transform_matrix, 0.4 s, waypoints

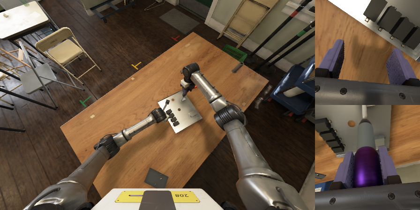R 593 -215 210, -22 -11 -97, 48 -88 -1, 36. L 432 -45 113, 27 -21 -94, -62 -79 0, 70. Base. Head 0 69. Camera 216 0 883, 36 0 -93, 0 -100 0
right matrix: 0.850 0.480 -0.219 0.593 0.468 -0.877 -0.107 -0.215 -0.243 -0.012 -0.970 0.210; gripper: 0.036
left matrix: 0.740 -0.615 0.272 0.432 -0.579 -0.788 -0.209 -0.045 0.343 -0.002 -0.939 0.113; gripper: 0.070
base: 0.000 0.000 0.000
head: 0.002 1.200

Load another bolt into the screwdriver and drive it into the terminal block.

right matrix: 0.851 0.478 -0.220 0.594 0.465 -0.879 -0.109 -0.216 -0.245 -0.010 -0.970 0.210; gripper: 0.000
left matrix: 0.740 -0.615 0.272 0.432 -0.579 -0.788 -0.209 -0.045 0.343 -0.003 -0.939 0.113
